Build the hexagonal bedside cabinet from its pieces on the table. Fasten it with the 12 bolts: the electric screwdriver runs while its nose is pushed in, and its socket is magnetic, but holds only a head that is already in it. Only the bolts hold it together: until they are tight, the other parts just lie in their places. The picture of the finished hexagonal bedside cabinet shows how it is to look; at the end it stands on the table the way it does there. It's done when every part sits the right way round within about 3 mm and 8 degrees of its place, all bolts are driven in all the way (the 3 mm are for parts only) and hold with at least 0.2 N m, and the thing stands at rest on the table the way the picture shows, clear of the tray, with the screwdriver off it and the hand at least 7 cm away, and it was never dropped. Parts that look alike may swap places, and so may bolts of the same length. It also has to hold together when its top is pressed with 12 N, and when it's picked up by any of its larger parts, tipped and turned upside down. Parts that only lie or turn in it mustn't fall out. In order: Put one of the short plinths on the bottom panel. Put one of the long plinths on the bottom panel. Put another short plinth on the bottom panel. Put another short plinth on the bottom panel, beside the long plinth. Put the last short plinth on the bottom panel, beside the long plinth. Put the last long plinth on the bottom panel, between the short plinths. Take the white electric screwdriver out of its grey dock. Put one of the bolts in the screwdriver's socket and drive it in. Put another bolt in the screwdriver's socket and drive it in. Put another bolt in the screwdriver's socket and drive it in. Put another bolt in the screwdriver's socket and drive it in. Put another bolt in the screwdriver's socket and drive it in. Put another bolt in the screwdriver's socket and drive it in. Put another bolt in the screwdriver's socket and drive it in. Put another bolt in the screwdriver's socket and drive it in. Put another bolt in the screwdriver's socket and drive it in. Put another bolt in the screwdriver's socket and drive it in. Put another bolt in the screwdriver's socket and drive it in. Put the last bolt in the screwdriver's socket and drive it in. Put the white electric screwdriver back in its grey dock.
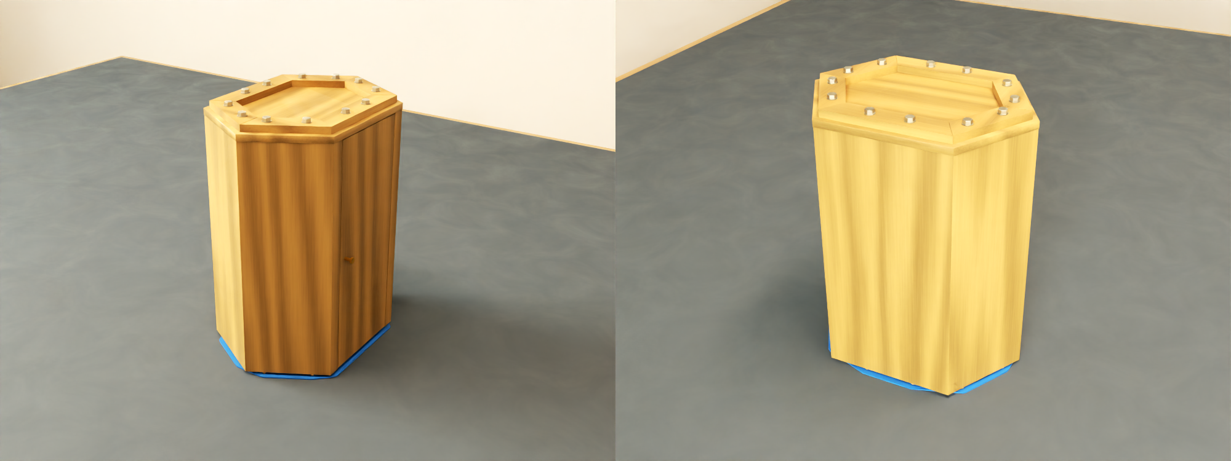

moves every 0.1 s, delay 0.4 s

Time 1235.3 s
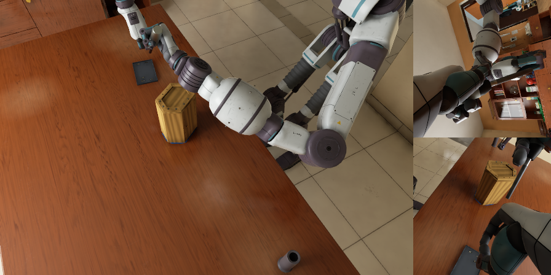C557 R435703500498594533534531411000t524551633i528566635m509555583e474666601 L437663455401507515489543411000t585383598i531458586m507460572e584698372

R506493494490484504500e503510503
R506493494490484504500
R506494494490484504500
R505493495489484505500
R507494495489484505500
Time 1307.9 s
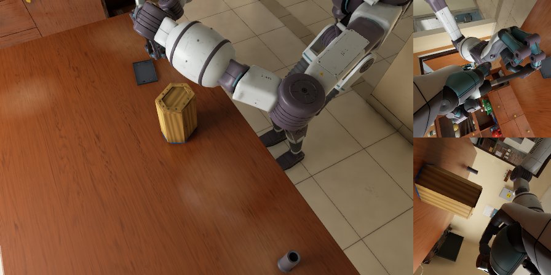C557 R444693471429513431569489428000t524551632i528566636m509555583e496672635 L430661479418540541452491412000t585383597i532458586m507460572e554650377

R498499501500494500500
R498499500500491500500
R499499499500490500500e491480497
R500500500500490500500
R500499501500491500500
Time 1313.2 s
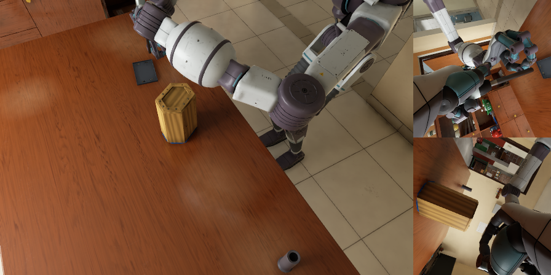C557 R447695475446514417583489445000t524551632i528566636m509555583e495664636 L430661479418540541453491412000t585383597i532458586m507460572e554650377

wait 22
R501500502
R502499504
R504499507500501500500
R506499510500502499500
R506502512500504498500
R503504513500506496500
R499509513499509493500
R494512513499513490500
R493515512500515489500
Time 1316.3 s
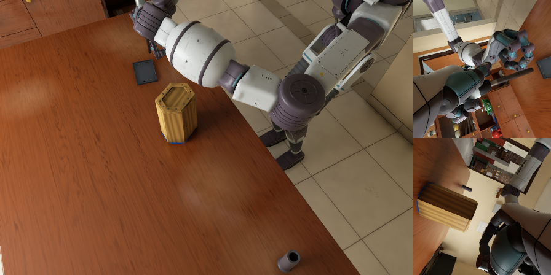C557 R448695478445515418582489444000t524551632i528566636m509555583e497663639 L430662479418540541452491412000t585383597i532458586m507460572e554650377

R492515510501515488500
R491516510502515487500
R491515510502515487500
R490515510502515487500
R490514510502514487500
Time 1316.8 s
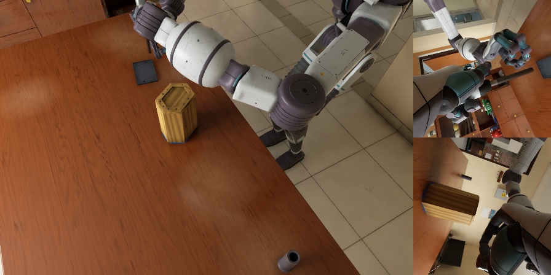C557 R446700485434523429568478430000t524551632i528566636m509555583e503666644 L430662479418540541453491412000t585383597i532458586m507460572e554650377

R489514511503514486500
R489514510504514486500
R489515510504513485500
R489516511504512485500
R488515511505511484500
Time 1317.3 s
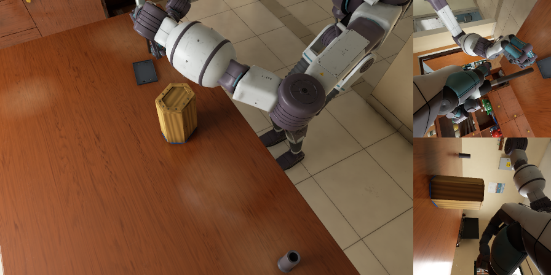C557 R441709491426542448542468415000t524551632i528566636m509555583e509677646 L430661479418540541453491412000t585383597i532458586m507460572e554650377

R488516511505511484500e494502494
R487515512505510484500
R488517512505509483500
R487514512505509483500
R487516511505508482500
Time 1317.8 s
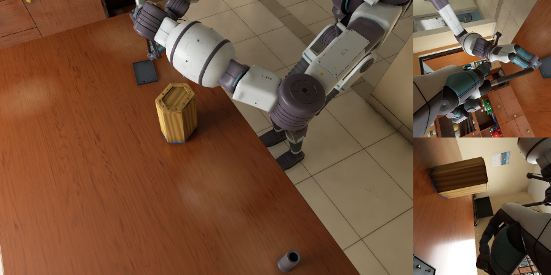C557 R436719497431565468513468406000t524551632i528566636m509555583e509681645 L430661479418540541453491412000t585383597i532458586m507460572e554650377

R486516511505507482500
R487517511505506481500
R487517511504506481500
R486519511504505481500
R486520510504504481500
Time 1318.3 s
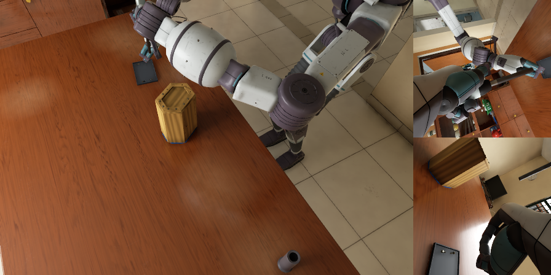C557 R430728504450585484489476404000t524551632i528566636m509555583e505680641 L430661479418540541453491412000t585383597i532458586m507460572e554650377

R488519509504503482500
R491518508503502485500
R493516506502501488500
R496512504501501492500
R498507502501501496500
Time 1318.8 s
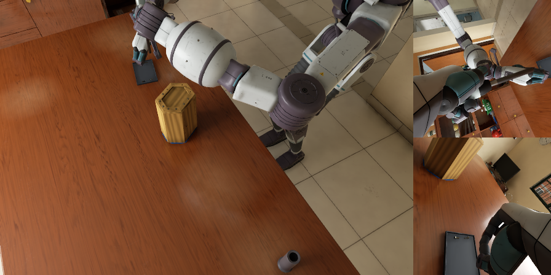C557 R424738510480598495474490404000t524551632i528566636m509555583e499682634 L430661479418540540453491412000t585383597i532458586m507460572e554650377

R499503500
R500501499500500500500
R500500500
hold
hold
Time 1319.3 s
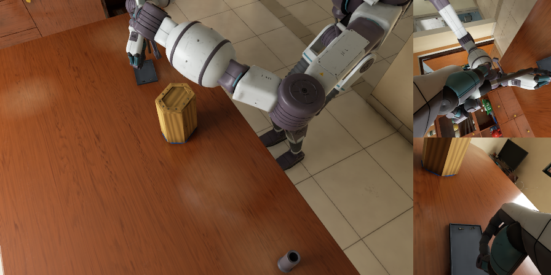C557 R422745513499600498471498404000t524551632i528566636m509555583e496685628 L430662479418540541453491412000t585383597i532458586m507460572e554650377

hold
R501501500
R502505499
R504510499
R505516499
R506518499
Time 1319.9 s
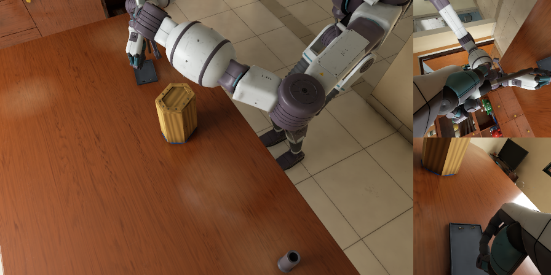C557 R422746513499600498471498404000t524551632i528566636m509555583e496685628 L430661479418540541453491412000t585383597i532458586m507460572e554650377

R504516499
R502510499
R501506500
R501504500i500497498m500500501
Rt500499500i500500498m500499504
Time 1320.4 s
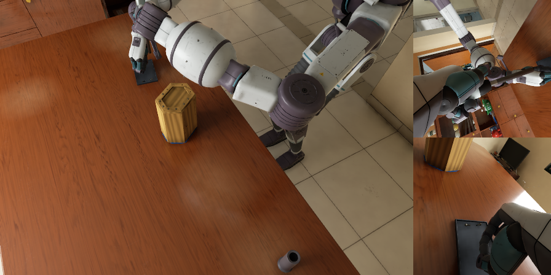C557 R424752512499600498471498404000t524551632i528566636m509555583e497687628 L430662479418540541453491412000t585383597i532458586m507460572e554650377

Rt500495501i499505499m500500507
Rt500493502i499506500m500501505
Ri499506501m500501504
Ri499505501m500500503
Rt500498500
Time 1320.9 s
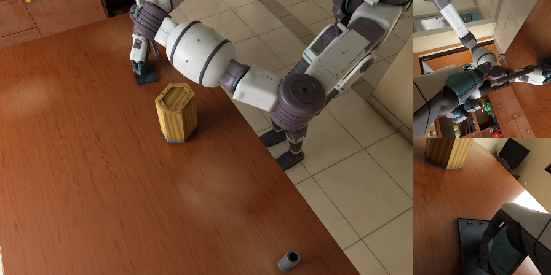C557 R424755512499600498471498404000t524551631i528567635m509554586e498689628 L430661479418540541453491412000t585383597i532458586m507460572e554650377

Rt500499500m500499502
hold
Ri500501501
R500500500
R500498500
R499495500t500502500i500498501
R498491500t500502499i500499499m500500499
R497487501t501504498i501496498m500500497
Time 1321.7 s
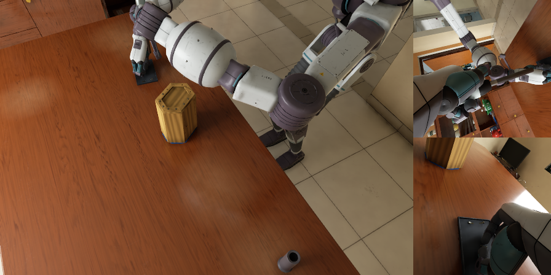C557 R424755512499600498471498404000t524544633i527573635m509554593e498689628 L430661479418540541453491412000t585383597i532458586m507460572e554650377

R495484502t501505498i501495498m500499496
R494483502m500500496
R495486501t499498502i499502502m500501503
R497491501i499503502
R499496501
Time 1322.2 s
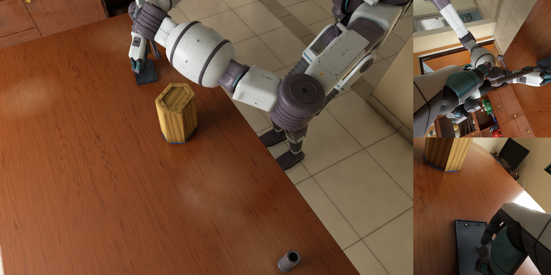C557 R423751512499600498471498404000t524547632i528571634m509554591e497688628 L430661479418540541453491412000t585383597i532458586m507460572e554650377

hold
hold
hold
hold
hold
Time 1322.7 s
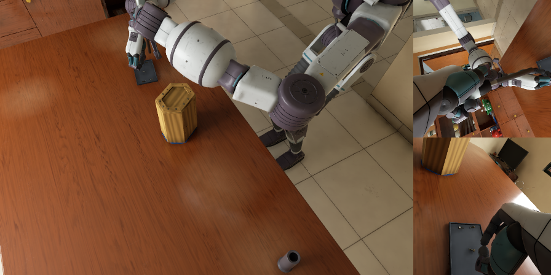C557 R421746513499600498471498404000t524546634i527571636m509555593e496686628 L430661479418540541453491412000t585383597i532458586m507460572e554650377

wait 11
R502503499500499500500
R504507498500498500500
R507513497500497500500
R507517496500497500500e500503498
R506517497500497500500
R503512498
R502508500
R500505500
hold
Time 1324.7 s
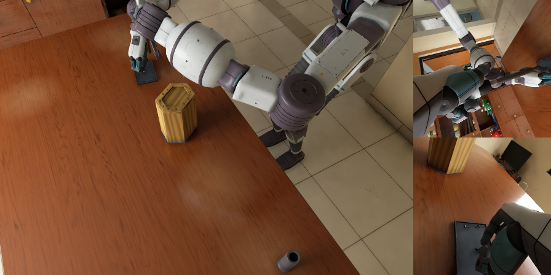C557 R424751512499600498474498403000t524546634i527571636m509555593e497687627 L430661479418540541453491412000t585383597i532458586m507460572e554650377

R500501500
hold
hold
hold
hold
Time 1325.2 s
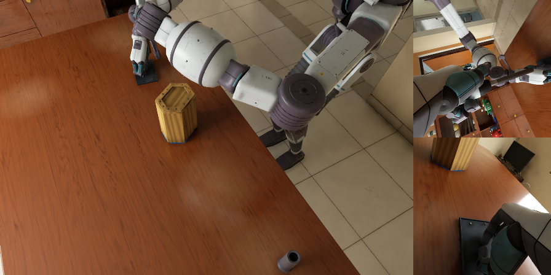C557 R424755511499600498476498403000t524546634i527571635m509555593e497689627 L430661479418540541453491412000t585383597i532458586m507460572e554650377

hold
R500501500
R500502500
hold
R500503501t500504500i500497501
Rt500505500i500495501
R501502501t500505500
Rt500501499i500499500
Rt501503498i501498498m500500497
R500503500m500499496
R500502500m500499496
Rm500500496
Rm500500496
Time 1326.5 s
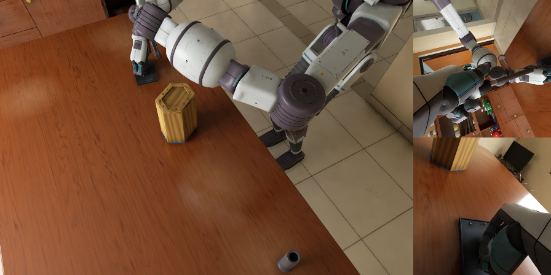C557 R424755511499600498476498403000t524550634i528567635m509555593e497689627 L430661479418540541453491412000t585383597i532458586m507460572e554650377

Rm500500496
R500502500m500500497
hold
hold
hold
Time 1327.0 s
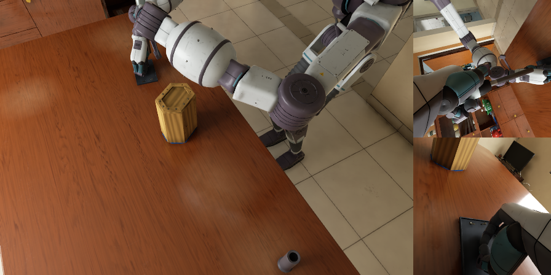C557 R424755511499600498476498403000t524551633i528567634m509554587e497689627 L430661479418540541453491412000t585383597i532458586m507460572e554650377

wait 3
Re513532491
hold
R501502501
R500499501
R500495500
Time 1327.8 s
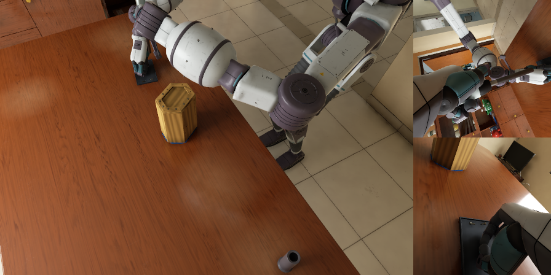C557 R424755511499600498476498403000t524551633i528567634m509554584e497689627 L430661479418540541453491412000t585383597i532458586m507460572e554650377

R499491500
R496486501i500497499
R496485501
R495485501
R495487501
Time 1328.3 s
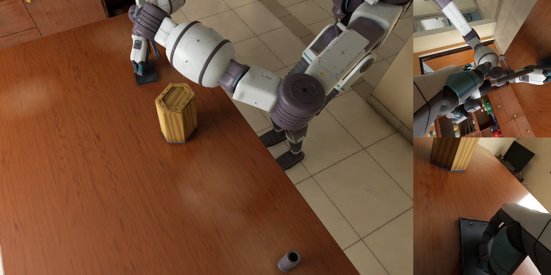C557 R424754511499600498476498403000t524551633i528567635m509554584e500696625 L430662479418540541453491412000t585383597i532458586m507460572e554650377

R495490501
R497493501
hold
hold
hold
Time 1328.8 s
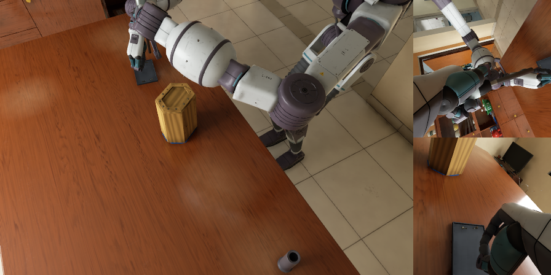C557 R422747512499600498476498403000t524551633i528566635m509554584e499694625 L430661479418540541453491412000t585383597i532458586m507460572e554650377

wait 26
Rt500502499
hold
hold
hold
hold
hold
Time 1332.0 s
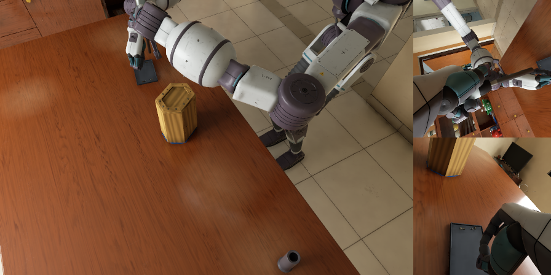C557 R421746512499600498476498403000t524551633i528566635m509554584e498694624 L430661479418540541453491412000t585383597i532458586m507460572e554650377

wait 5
R501496500500500501500 L501497499501500500500
R501492500499500503500 L502495498502499500500
R501484498497501506500 L503492494505498501500
R501477496495502510500 L505489490508497502500
R501470493493503513500 L508489485511496504500
R502465489492504515500 L510488481514495505500
R503463485491504517500 L511492477516494506500
R502462483490504518500 L511495474517494506500
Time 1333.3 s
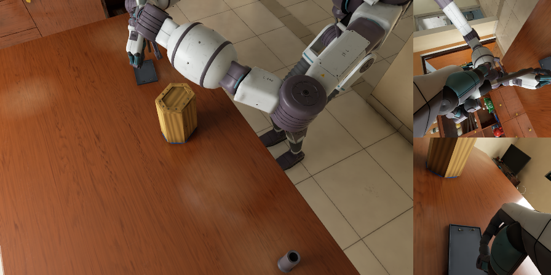C557 R421743511495600496475495403000t524551633i528566635m509554584e499693626 L430660478417538541454494411000t585383597i532458586m507460572e555651376

R501464481490504518500 L510499473517494506500
R500465478491504517500 L510501473517494506500
R499466475491504517500 L510503473517494506500
R498468473491504518500 L511504474516494507500
R497470473491504518500t500503499m500501499 L510505477515494506500
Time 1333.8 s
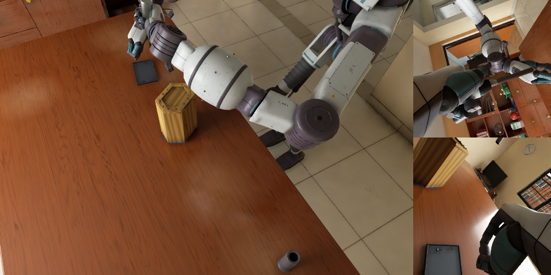C557 R421725505468593484473475407000t524551633i528566635m509554584e504690634 L435654468411521540462513408000t585383597i532458586m507460572e567668370

R497471472491504518500i501496498m500501498 L508506481513495505500
R497473471490504519500t500504498m500501497 L505505487510496504500
R496476471490505519500m500500497 L503505492507497503500
R494478470491505518500
R492479470491505517500m500500498 L501501499
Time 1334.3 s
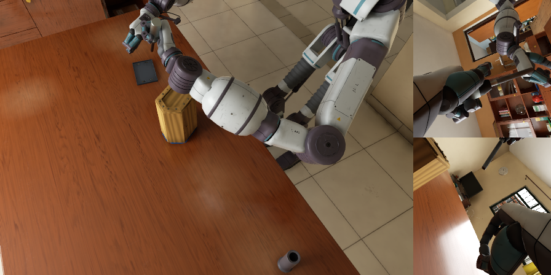C557 R419707492441576473478453415000t524551633i528566635m509555583e506701629 L440655454406501533469535412000t585383597i532458586m507460572e581694372

R491483472492504516500
R491488476494504514500t501504498
R493493482496503510500
R494497489497502506500
R497499495498501504500
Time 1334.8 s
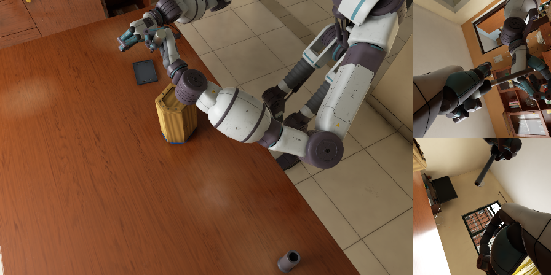C557 R416692477420550468489434425000t523551633i528566635m509555579e512724608 L441656450405493529471543415000t585383597i532458586m507460572e586705377

R499500498
hold
hold
R500500500
hold
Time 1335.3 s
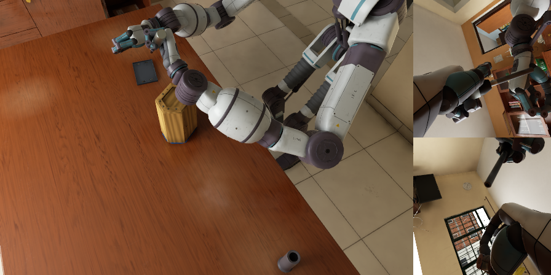C557 R412688469412535468497428431000t523551633i528566635m509555579e516734592 L441657450404493529471543415000t585383597i532458586m507460572e586705377

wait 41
R501499501500499501500t502504498
R503499503501497502500
R506499505503494504500
R508499506504490507500
R510499508505487509500
R512501510506485510500
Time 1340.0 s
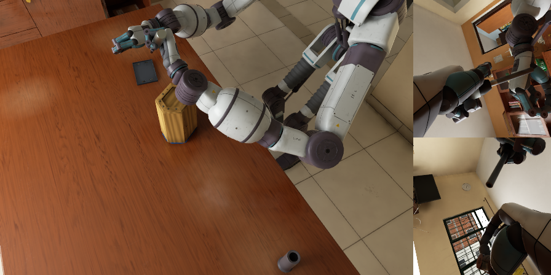C557 R412688469412533467498428431000t524551633i528566635m509555579e516735592 L441657450404493529471543415000t585383597i532458586m507460572e586705377

R513501510507484511500
R513502510507484511500 L500499500
R513502510507484511500 L501497500
R513503510507483511500t501504498 L502494500498500500500
R513503510507483511500 L502490503495501500500
